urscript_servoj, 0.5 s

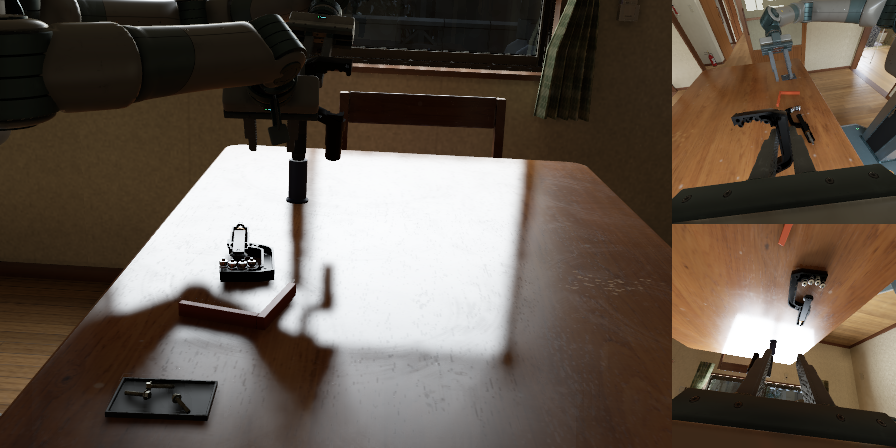R joints 93 45 -91 99 -48 54 -55, 606 -60 224, -8 78 -61, -99 -10 0, 46. L joints 84 55 -70 81 -44 82 -64, 641 253 279, -6 -82 -57, -100 5 4, 20. Torso joints 611. Base. Camera 748 -1251 490, -3 95 -31, 100 5 4
servoj([1.6175, 0.7775, -1.5892, 1.7228, -0.8348, 0.9448, -0.9621]) # right
rq_move(164) # right
servoj([1.4727, 0.9542, -1.2299, 1.4060, -0.7699, 1.4300, -1.1133]) # left
rq_move(215) # left
set_torso([0.611])
set_base([0.000, 0.000, 0.0000])

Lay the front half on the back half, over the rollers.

servoj([1.3520, 0.7206, -1.3973, 1.6700, -0.5871, 0.7275, -1.2230]) # right
servoj([1.2884, 0.8943, -1.1720, 1.5629, -0.5821, 1.0359, -1.2087]) # left
rq_move(255) # left
set_torso([0.599])
set_base([0.000, 0.000, -0.0002])
